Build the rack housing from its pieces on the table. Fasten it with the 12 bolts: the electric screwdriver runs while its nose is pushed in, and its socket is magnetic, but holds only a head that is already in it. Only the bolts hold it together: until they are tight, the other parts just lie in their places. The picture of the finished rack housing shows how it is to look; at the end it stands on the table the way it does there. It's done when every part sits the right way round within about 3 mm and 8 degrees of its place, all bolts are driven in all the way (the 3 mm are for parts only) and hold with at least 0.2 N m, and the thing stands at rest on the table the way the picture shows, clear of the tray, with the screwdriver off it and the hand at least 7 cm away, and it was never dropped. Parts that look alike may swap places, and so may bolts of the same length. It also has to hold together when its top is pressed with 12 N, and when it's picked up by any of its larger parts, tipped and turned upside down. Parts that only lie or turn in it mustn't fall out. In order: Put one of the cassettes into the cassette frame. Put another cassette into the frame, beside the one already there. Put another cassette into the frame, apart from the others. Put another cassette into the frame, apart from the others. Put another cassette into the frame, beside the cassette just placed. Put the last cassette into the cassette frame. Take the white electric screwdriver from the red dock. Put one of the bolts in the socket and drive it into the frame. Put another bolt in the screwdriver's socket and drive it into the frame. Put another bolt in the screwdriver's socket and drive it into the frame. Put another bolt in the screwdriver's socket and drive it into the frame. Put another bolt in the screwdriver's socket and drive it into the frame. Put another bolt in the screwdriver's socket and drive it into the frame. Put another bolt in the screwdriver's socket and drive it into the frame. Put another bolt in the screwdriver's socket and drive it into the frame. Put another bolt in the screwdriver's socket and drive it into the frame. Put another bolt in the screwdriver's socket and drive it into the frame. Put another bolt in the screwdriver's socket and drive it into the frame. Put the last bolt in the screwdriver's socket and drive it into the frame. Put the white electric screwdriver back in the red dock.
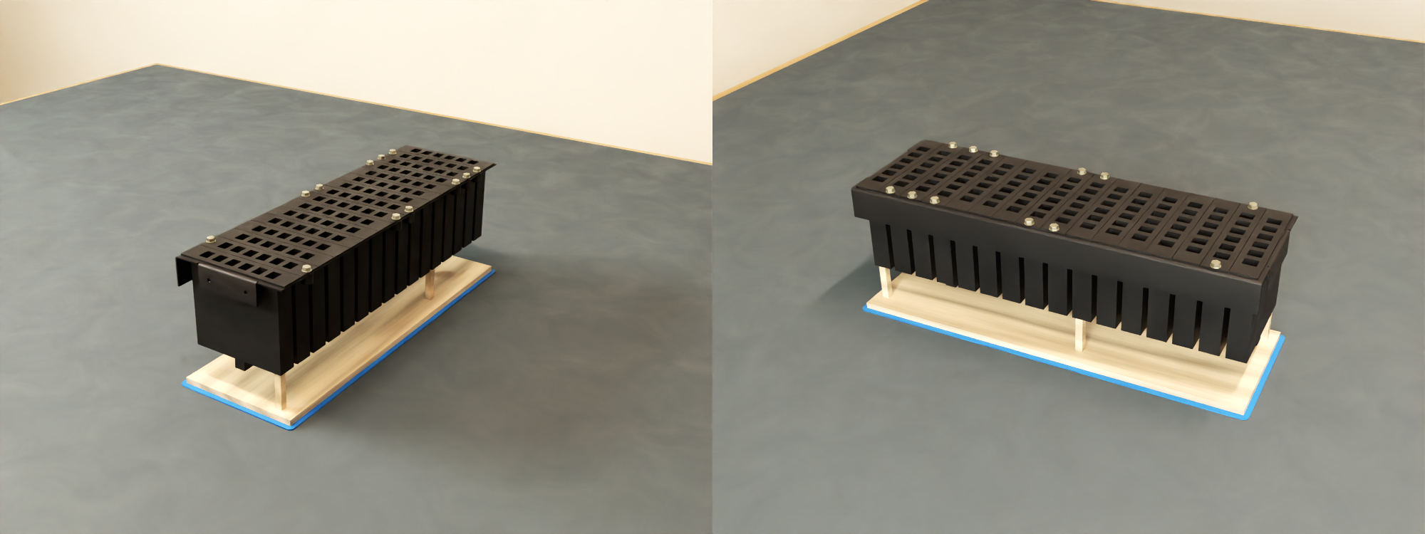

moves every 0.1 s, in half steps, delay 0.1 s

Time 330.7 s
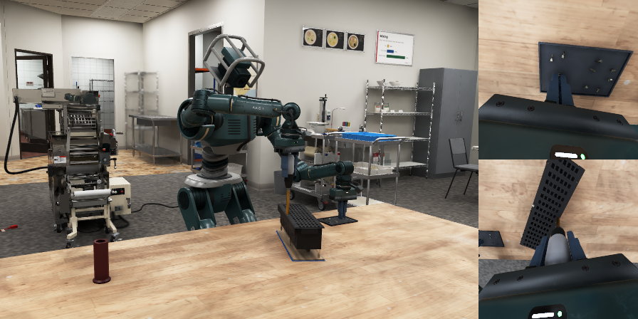C508 R544563608500600498430499429035e470502623 L612623695499600500407499464002e572583756

hold
R500512500
hold
R498514500
hold
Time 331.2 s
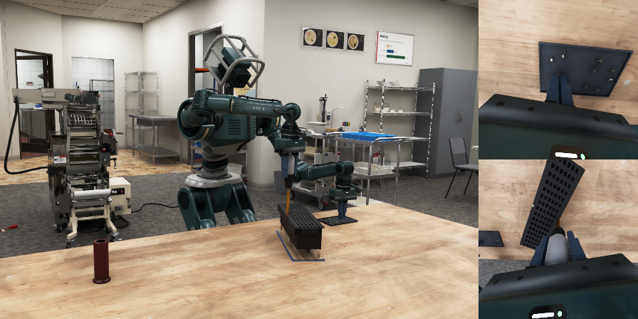C508 R544563608499600498430499429035e470502623 L612623695499600500407499464002e572583756

hold
hold
hold
hold
hold
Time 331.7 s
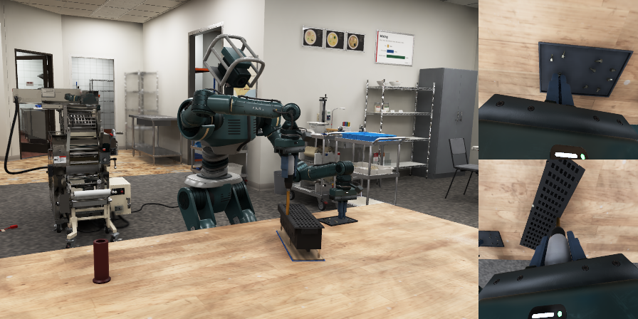C508 R544563608500600499430499429035e470502623 L612623695499600500407499464002e572583756

hold
hold
hold
hold
hold
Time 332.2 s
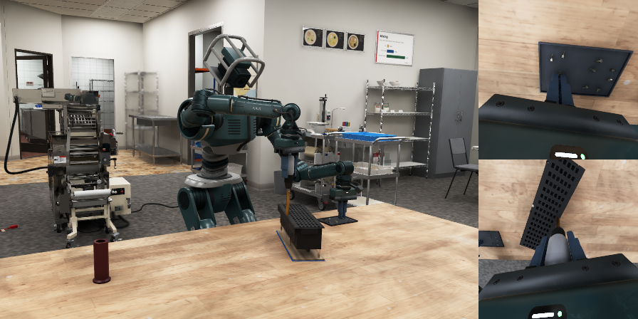C508 R544563608500600499430499429035e470502623 L612623695499600500407499464002e572583756

hold
hold
hold
hold
hold
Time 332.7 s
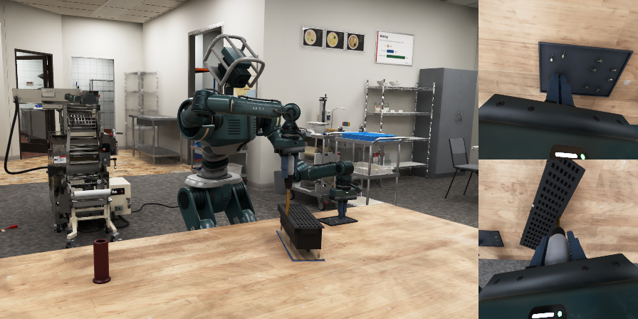C508 R544563608500600499430499429035e470502623 L612623695499600500407499464002e572583756

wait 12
R500508500 L500496498
R500502500 L500492498498500500500
R504490501 L494482487490500497500
R507480505 L487472476481502493500e470518500
R521470521 L477466459465504487500e438532496
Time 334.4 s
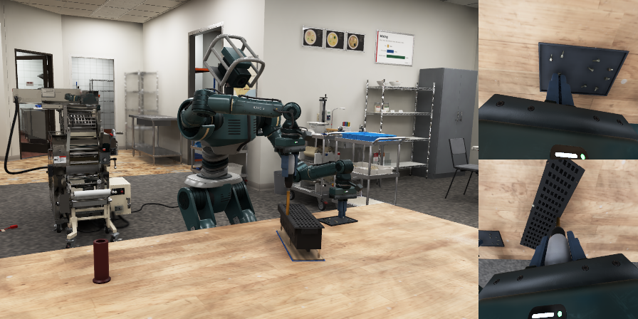C508 R544563608499600499430498429035e471502623 L612621694500600497407499464002e572584757

R539466541 L467464445452504484500e410540496
R553474555 L462462439444504481500e390538494
R564478563 L462460437440504478500e393532502
R568480567 L462458437440504478500e421526530
R566480569 L460456436438506480500e447520548
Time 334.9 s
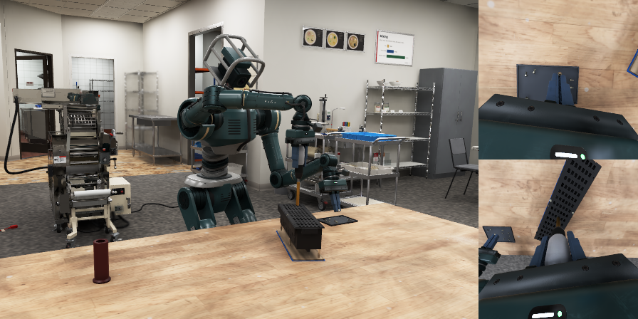C508 R555556620499600499430498429035e481498627 L603610679515587453405499468002e548593755

R568480569 L456454436438506482500e457518553
R572482570 L452452437436506482500e459514549
R571482572 L455454442438506482500e474510545
R569482571 L458458448444506485500
R564484567e564498563 L469468462457506488500
